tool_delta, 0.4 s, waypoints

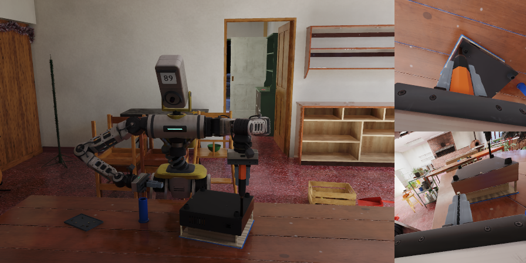R -177 567 1473, 96 4 -26, -27 10 -96, 2. L 165 444 1181, 1 100 0, -100 1 7, 27. Base. Camera 702, 0 21 98, 100 1 0

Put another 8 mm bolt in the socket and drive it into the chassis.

R499496507501505489498 L500500505500500501481 B500500500
